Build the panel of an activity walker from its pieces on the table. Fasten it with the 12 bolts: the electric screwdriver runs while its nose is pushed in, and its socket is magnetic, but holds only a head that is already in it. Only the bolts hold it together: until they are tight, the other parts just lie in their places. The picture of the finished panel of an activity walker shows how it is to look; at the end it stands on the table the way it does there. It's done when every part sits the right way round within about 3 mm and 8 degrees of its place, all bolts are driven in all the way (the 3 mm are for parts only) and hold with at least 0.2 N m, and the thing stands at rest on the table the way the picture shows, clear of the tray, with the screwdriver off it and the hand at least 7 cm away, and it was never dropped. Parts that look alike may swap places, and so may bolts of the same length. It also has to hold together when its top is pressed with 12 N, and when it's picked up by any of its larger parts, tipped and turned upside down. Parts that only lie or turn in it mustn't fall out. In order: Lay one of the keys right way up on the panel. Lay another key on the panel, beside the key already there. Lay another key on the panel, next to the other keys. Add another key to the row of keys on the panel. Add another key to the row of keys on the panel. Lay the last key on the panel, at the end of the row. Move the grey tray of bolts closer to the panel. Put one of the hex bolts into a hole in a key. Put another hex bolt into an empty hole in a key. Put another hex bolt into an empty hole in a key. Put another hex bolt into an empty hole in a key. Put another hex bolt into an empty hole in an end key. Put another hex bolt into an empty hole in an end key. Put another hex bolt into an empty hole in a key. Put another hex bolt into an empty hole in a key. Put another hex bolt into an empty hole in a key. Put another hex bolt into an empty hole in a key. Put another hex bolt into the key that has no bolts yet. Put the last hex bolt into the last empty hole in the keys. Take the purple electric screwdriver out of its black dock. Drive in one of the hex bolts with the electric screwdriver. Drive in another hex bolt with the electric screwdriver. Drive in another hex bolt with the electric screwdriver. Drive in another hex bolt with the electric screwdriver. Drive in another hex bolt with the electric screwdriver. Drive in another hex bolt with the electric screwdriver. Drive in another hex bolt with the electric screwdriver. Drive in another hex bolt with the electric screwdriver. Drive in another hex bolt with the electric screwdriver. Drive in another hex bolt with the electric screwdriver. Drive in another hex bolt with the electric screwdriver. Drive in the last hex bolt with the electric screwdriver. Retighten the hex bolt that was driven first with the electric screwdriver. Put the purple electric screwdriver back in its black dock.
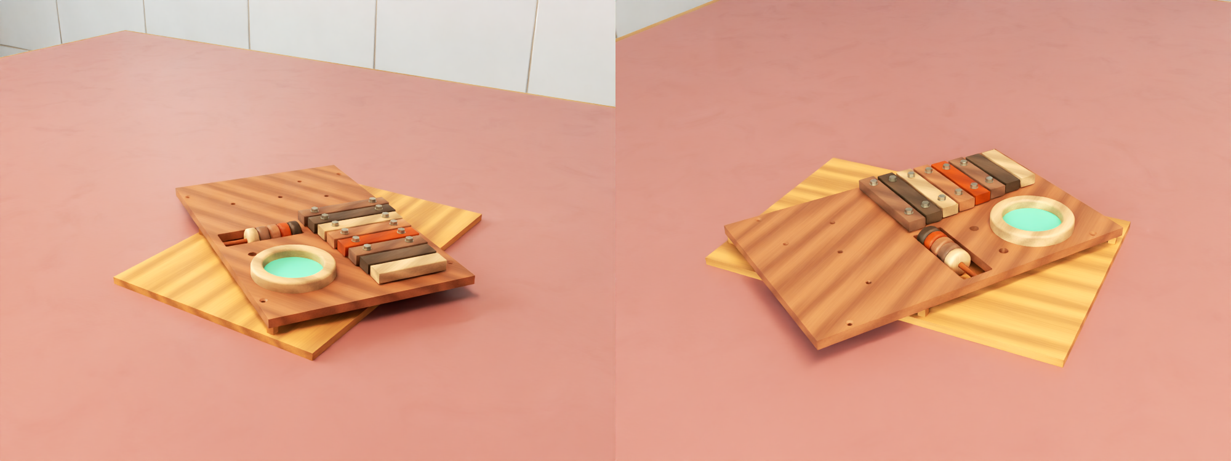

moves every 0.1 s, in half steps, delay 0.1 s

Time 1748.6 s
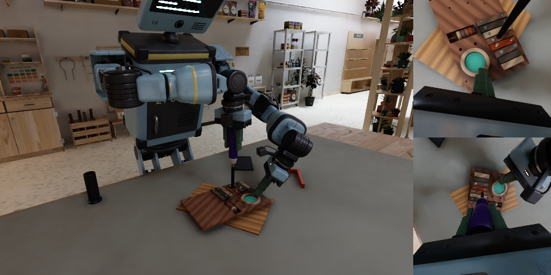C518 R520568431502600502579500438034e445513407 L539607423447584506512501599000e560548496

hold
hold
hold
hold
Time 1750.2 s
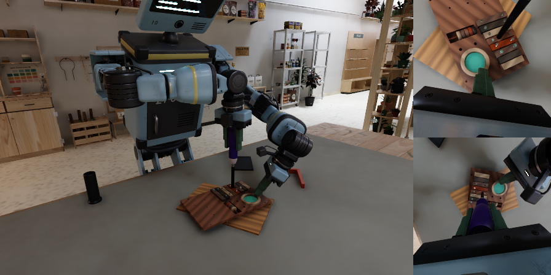C518 R520568431502600502579500438034e445513407 L539607423447584506512501599000e560548496

hold
hold
hold
hold
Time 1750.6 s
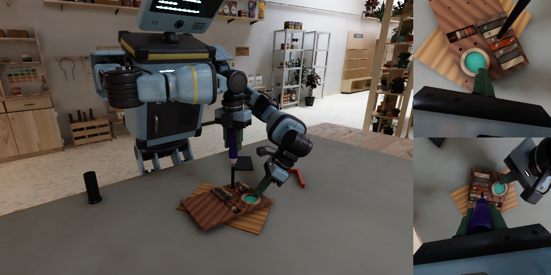C518 R520568431502600502579500438034e445513407 L539607423447584506512501599000e560548496

hold
hold
hold
hold
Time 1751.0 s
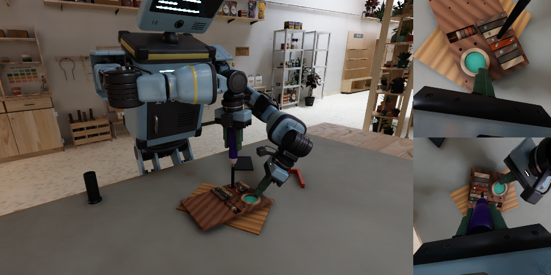C518 R520568431502600502579500438034e445513407 L539607423447584506512501599000e560548496

hold
hold
hold
hold
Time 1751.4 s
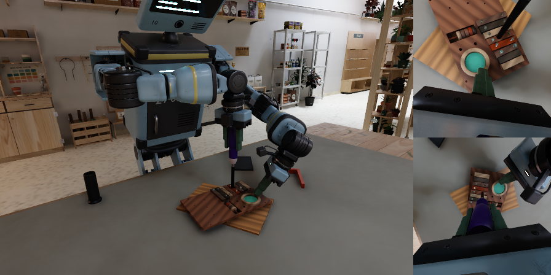C518 R520568431502600502579500438034e445513407 L539607423447584506512501599000e560548496

hold
hold
hold
hold
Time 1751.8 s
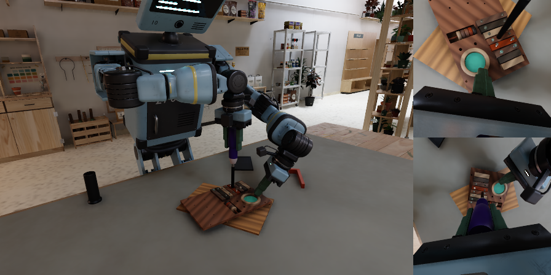C518 R520568431502600502579500438034e445513407 L539607423447584506512501599000e560548496

hold
hold
hold
hold
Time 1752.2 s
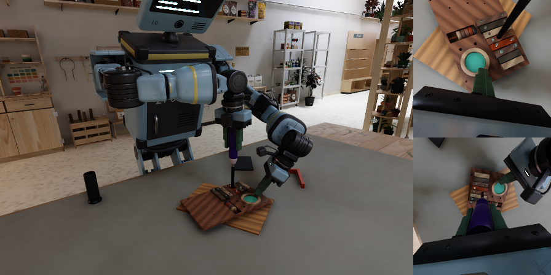C518 R520568431502600502579500438034e445513407 L539607423447584506512501599000e560548496

hold
hold
hold
hold
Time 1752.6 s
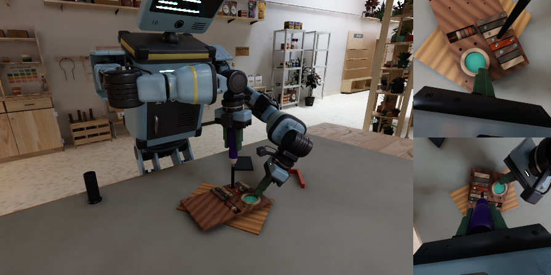C518 R520568431502600502579500438034e445513407 L539607423447584506512501599000e560548496

hold
hold
hold
hold
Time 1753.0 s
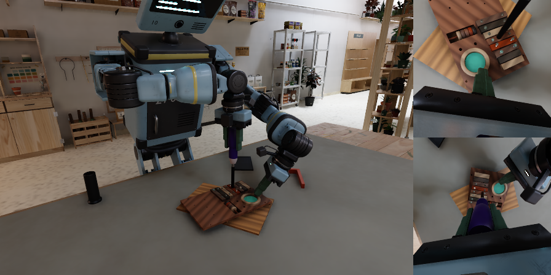C518 R520568431502600502579500438034e445513407 L539607423447584506512501599000e560548496

hold
R502500499
R507500499
R512502499
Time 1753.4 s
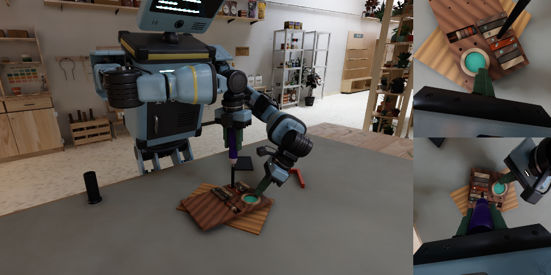C518 R520568431502600502579500438034e445513407 L539607423447584506512501599000e560548496

R516502498
R514502499
R510502500
R504502499
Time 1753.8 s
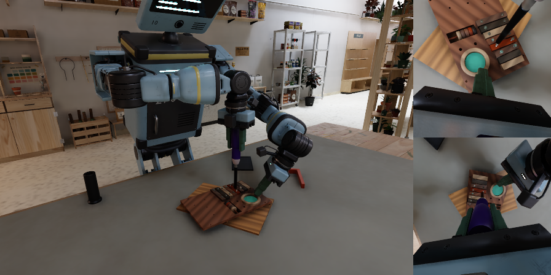C518 R523568431501600502579500438034e448513409 L539607423447584506512501599000e560548496

R503502498
R502502499
R502502499
hold
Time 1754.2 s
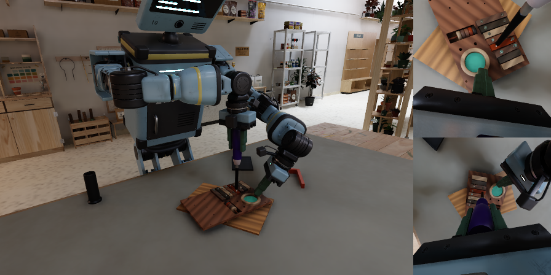C518 R523569431502600502579500438034e448514409 L539607423447584506512501599000e560548496

hold
hold
hold
hold
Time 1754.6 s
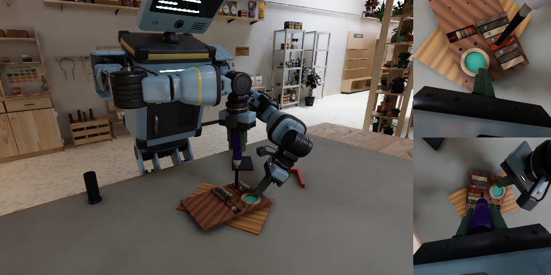C518 R523569431501600502579500438034e448514409 L539607423447584506512501599000e560548496

hold
hold
hold
hold
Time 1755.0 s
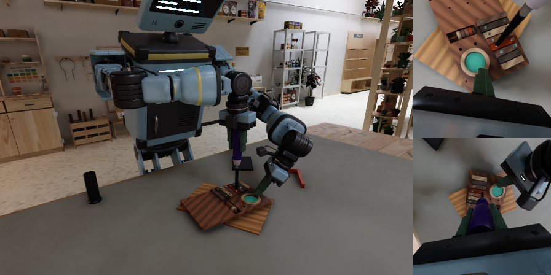C518 R523569431501600502579500438034e448514409 L539607423447584506512501599000e560548496

hold
hold
hold
hold
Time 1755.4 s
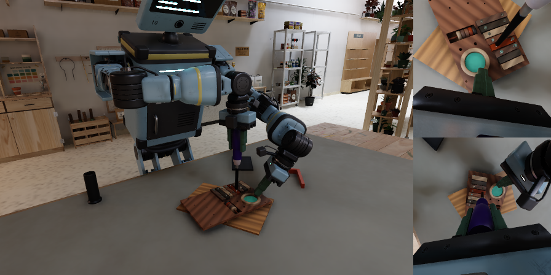C518 R523569431502600502579500438034e448514409 L539607423447584506512501599000e560548496

hold
hold
hold
hold
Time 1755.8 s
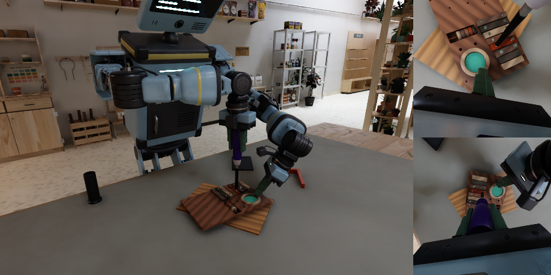C518 R523569431502600502579500438034e448514409 L539607423447584506512501599000e560548496

hold
hold
hold
hold
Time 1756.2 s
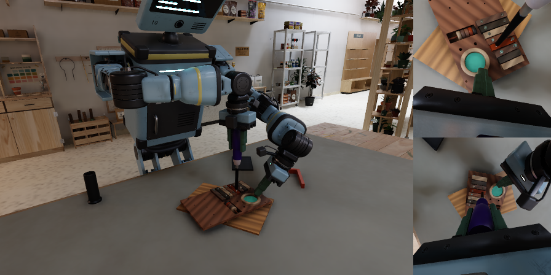C518 R523569431502600502579500438034e448514409 L539607423447584506512501599000e560548496

hold
hold
hold
hold
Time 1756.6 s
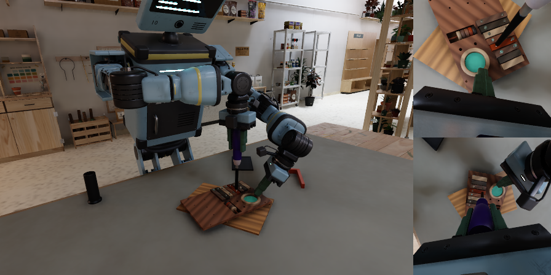C518 R523569431502600502579500438034e448514409 L539607423447584506512501599000e560548496

hold
hold
hold
hold
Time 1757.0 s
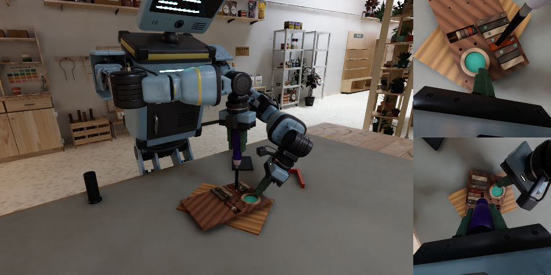C518 R523569431502600502579500438034e448514409 L539607423447584506512501599000e560548496

hold
hold
hold
hold
